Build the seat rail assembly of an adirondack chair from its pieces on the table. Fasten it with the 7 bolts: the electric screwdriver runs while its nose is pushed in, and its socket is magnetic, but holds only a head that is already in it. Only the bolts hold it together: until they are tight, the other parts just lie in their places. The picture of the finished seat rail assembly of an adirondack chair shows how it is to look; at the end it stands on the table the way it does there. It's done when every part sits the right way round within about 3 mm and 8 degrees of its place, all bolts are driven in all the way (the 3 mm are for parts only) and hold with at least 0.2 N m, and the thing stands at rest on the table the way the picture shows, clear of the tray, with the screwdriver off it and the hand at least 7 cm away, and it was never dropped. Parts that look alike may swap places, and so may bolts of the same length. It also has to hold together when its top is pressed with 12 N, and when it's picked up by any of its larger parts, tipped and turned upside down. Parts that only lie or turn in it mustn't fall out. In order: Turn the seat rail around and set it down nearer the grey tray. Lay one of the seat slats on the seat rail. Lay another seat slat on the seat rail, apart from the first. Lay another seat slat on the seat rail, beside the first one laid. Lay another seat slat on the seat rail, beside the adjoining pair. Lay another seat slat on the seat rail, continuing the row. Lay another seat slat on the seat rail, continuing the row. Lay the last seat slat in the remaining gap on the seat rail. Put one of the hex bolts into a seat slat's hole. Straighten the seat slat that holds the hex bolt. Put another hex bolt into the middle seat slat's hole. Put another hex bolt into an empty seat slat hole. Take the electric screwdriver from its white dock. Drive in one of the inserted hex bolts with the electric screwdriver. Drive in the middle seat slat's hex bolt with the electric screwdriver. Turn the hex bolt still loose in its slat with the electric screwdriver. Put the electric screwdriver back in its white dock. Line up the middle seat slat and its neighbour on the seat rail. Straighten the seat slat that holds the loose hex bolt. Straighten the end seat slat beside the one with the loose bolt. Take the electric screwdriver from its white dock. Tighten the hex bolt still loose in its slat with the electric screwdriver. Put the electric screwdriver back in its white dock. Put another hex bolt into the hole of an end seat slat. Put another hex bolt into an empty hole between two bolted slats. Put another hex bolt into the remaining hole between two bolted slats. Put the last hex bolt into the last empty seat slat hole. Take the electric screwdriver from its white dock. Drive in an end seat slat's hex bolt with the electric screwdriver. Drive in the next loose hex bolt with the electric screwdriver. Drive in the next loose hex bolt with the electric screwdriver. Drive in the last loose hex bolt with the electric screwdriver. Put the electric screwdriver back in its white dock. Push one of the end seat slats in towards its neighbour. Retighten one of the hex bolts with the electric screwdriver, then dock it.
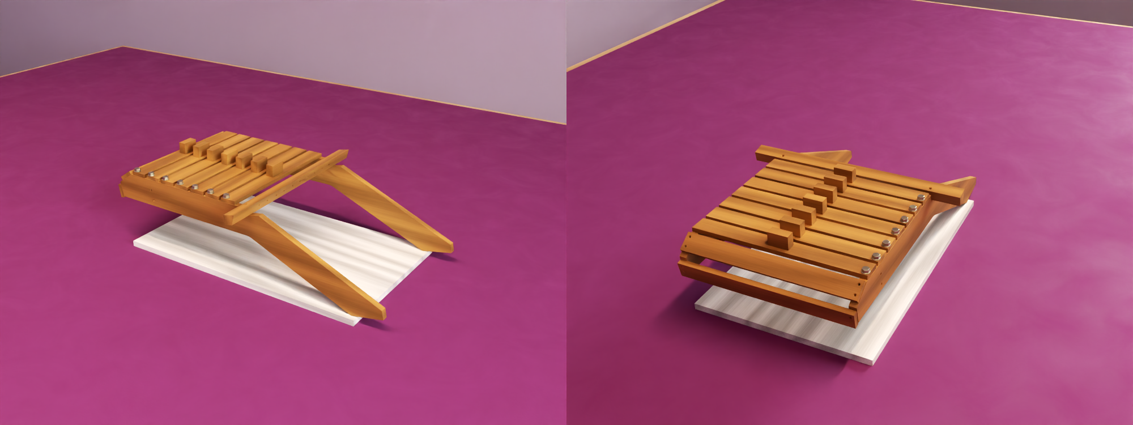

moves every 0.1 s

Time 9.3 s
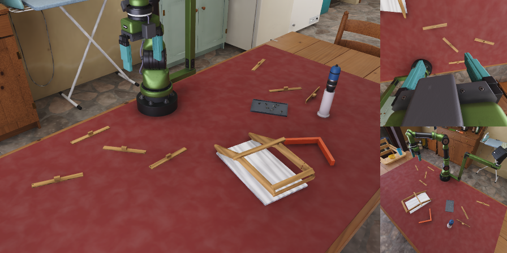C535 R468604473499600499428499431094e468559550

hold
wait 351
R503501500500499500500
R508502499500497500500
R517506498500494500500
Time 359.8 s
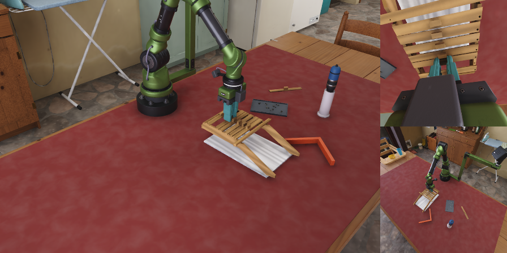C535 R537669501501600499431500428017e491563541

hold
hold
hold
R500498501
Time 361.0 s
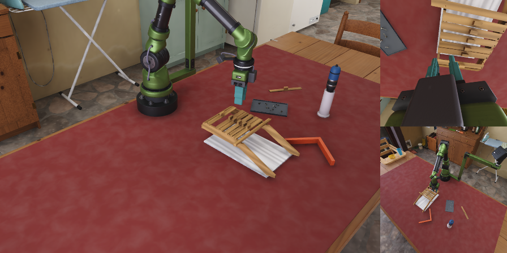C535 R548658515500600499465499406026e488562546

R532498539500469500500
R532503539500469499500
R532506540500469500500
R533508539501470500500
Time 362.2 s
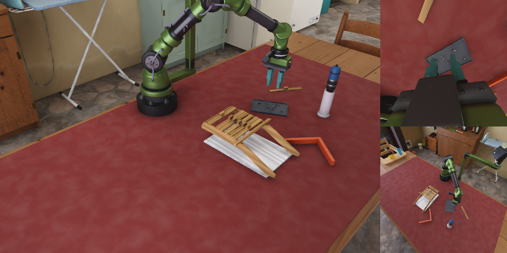C535 R591671565500600500585500447032e521580550

R533514537500470500500
R532512537500469500500
R531510537500469499500
R528509534500473499500
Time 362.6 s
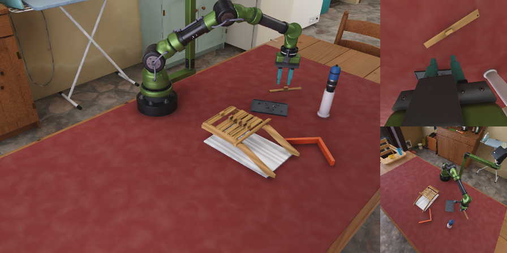C535 R604676581500600499600500490032e534595558

R524509530500477499500
R518507523501482499500
R512504515501488499500
R506501507500495500500
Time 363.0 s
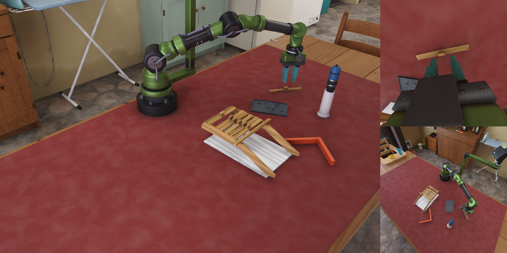C535 R612679591501600500598499517032e540607565

R502500503
R500500501500500500500
hold
hold
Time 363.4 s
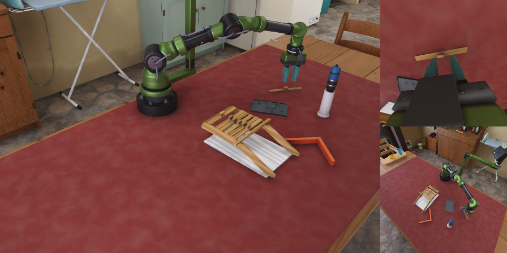C535 R613679592501600499598500519032e540608566

hold
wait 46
R500501500
R499504499
R497508499
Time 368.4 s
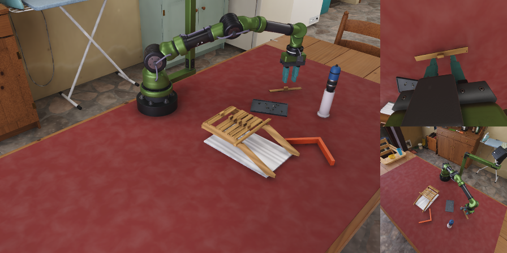C535 R612680591501600499598500518032e540608566

R495512499
R493516500
R494517500
R497515500
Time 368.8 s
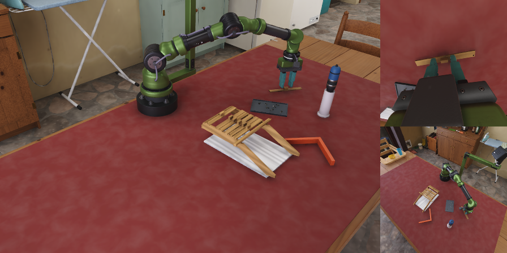C535 R610686591501600500598499518032e540607564

R499511500
R500507500
R500504500
hold
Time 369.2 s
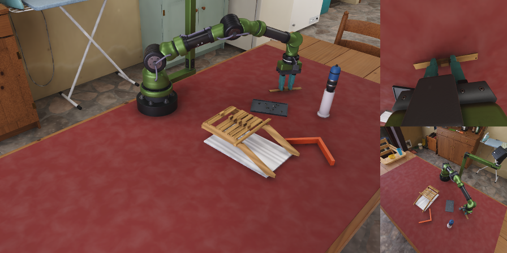C535 R610689591501600500598500518032e540609564

hold
R500499500500500499483
hold
R500500500500500500500
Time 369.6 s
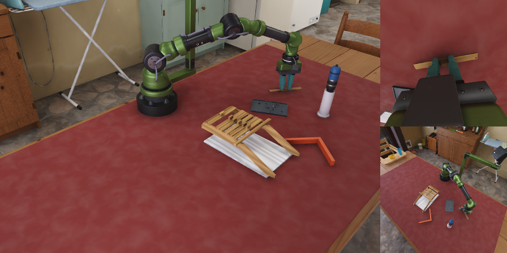C535 R610689591501600500598499518018e540608564

hold
R500501500500500500496
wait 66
R500500500
R500497500
R499493498500501500500
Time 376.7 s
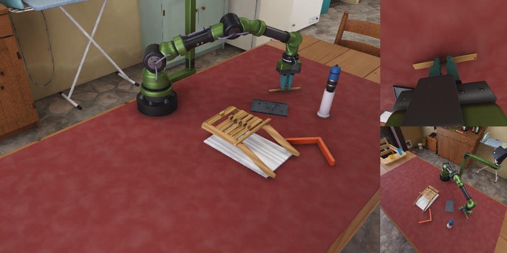C535 R610688591501600500598499518017e540608564

R496488493500505500500
R491483487500510500500
R484479480500516500500
R478478473500522501500
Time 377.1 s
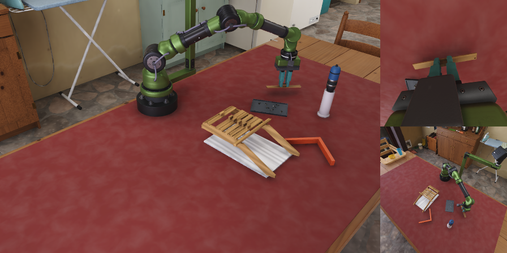C535 R606682586502600500600498504017e536599560

R475480469500527501500
R473482467500530500500
R470481465500531500500
R468480463500531501500
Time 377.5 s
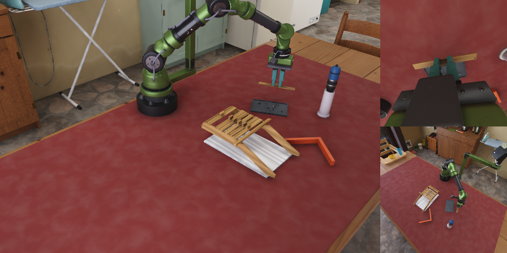C535 R594674572502600500593498463017e525584553

R467481464500530501500
R467482465500530501500
R468481464500531501500
R469481463500531501500
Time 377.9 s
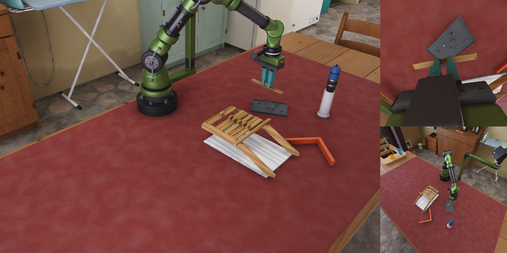C535 R579665555501600500562499422017e511572549

R468483462500531501500
R468485461500530501500
R469486462500530500500
R469487463500531500500
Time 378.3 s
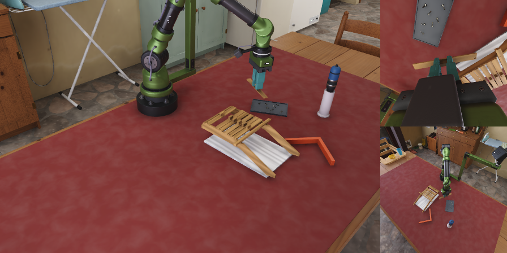C535 R565658538501600499522499402017e498565548

R468489462500531501500
R467491460500530501500
R466495460500530501500
R465499460500531501500
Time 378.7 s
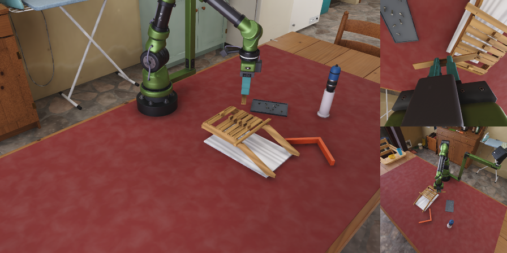C535 R550655522500600500476500403017e487561548

R465504460499530501500
R467508462499529500500
R472511467500526500500
R479512474500521500500
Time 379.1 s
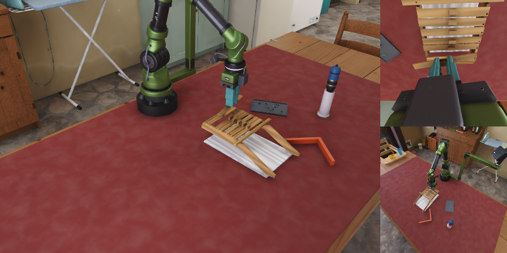C535 R537659506500600500440500420017e483561546

R486511484500515500500
R492508492499509500500
R496504496
R499501499500501501500
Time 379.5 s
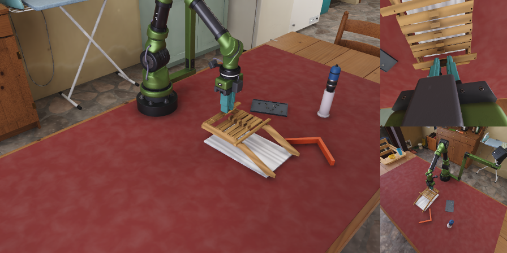C535 R534662503500600499431499428017e484561545

R500500500
R500500500500500500500
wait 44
R500502501
R500505501
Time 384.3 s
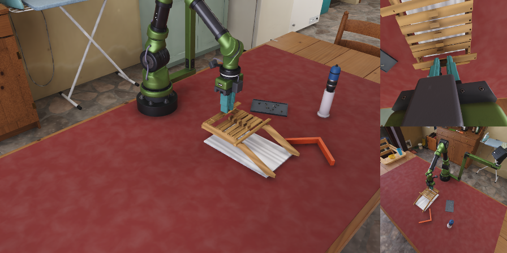C535 R534662503500600499431499428017e484561545

R500509502
R499512502
R500513501
R500511500
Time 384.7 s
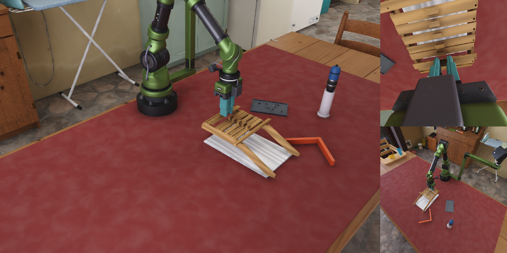C535 R534667504500600499431499428017e486562543

R500509500
R500506501
hold
hold
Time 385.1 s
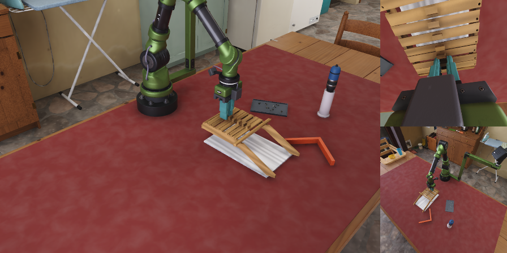C535 R534669504500600499431499428017e488562542

hold
hold
hold
hold
hold
hold
hold
hold
R501501500
R502501500
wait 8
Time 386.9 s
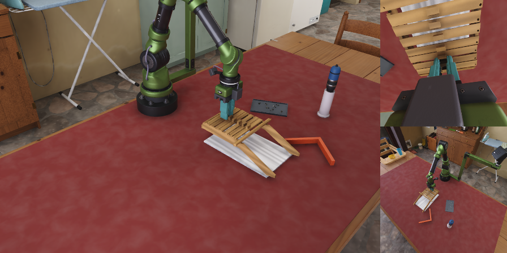C535 R535669504500600499431499428017e488562542

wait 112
R500501499500500500515
R500501499500500500509
hold
R500501500
hold
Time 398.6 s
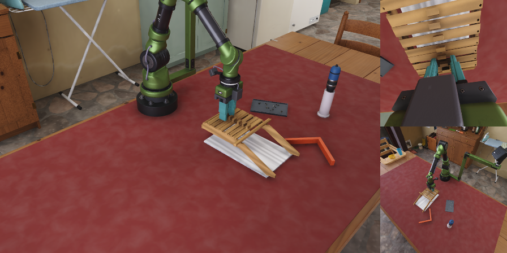C535 R535669504500600499431499428026e488562542

hold
hold
R500498500
R500495500
R503490501500502499500
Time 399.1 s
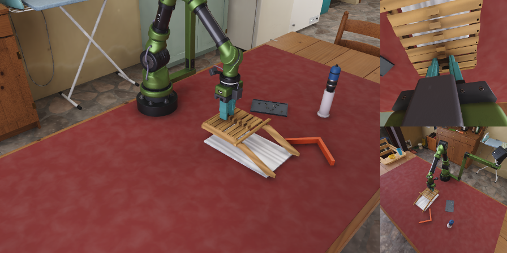C535 R535668504500600499431499428026e488562542

R507486504499504499500
R514483511498508499500
R521482519498512498487
R527484524497515497500
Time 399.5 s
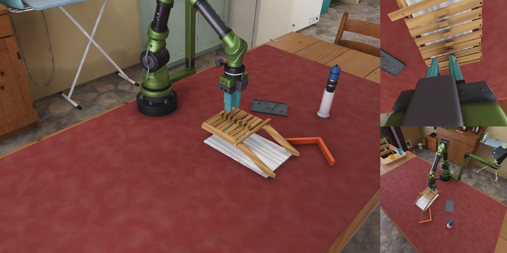C535 R540662508502600497423500436026e485561546

R531489526496518497500
R535494528496520497500
R537499529496521498500
R538504529496521498500
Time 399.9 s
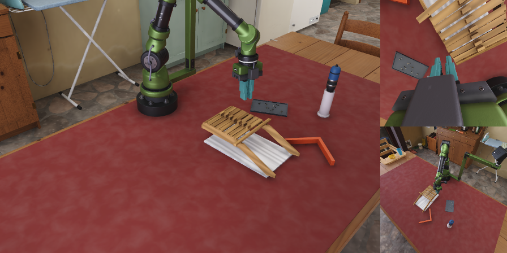C535 R555659520504599490408500460013e490562549

R538508529495521498500
R537512528495520498500
R535516527495520499500
R532521525495521499500e537519517
